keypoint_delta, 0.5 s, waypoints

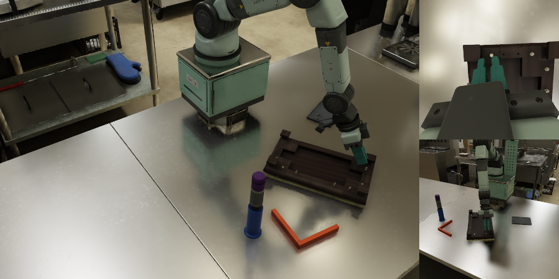R 461 814 859, 45 87 -19, -31 -5 -95, 11. Camera 882, 0 65 76, 100 0 0

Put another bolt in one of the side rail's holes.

R500474551452521532489513523
